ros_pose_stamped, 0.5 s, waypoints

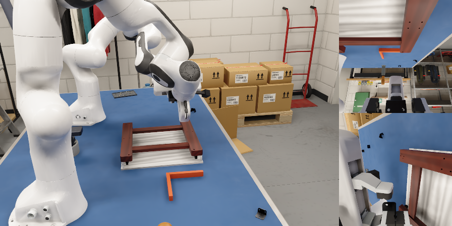R 480 -15 204, 0 77 -63, 0 -63 -77, 1. L 479 15 199, 0 -78 -63, 100 0 0, 41. Camera 319 -1138 618, 9 92 -38, 99 -12 -3
right_pose: {position: {x: 0.4801, y: -0.0153, z: 0.2039}, orientation: {x: -0.904, y: 0.001, z: 0.002, w: 0.428}}
right_gripper: {position: 0.0007}
left_pose: {position: {x: 0.4787, y: 0.0152, z: 0.1993}, orientation: {x: 0.639, y: 0.637, z: -0.304, w: 0.307}}
left_gripper: {position: 0.0412}

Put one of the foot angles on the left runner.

right_pose: {position: {x: 0.4801, y: -0.0154, z: 0.2039}, orientation: {x: -0.902, y: 0.000, z: -0.001, w: 0.431}}
right_gripper: {position: 0.0000}
left_pose: {position: {x: 0.4871, y: 0.0443, z: 0.2193}, orientation: {x: 0.638, y: 0.639, z: -0.303, w: 0.304}}
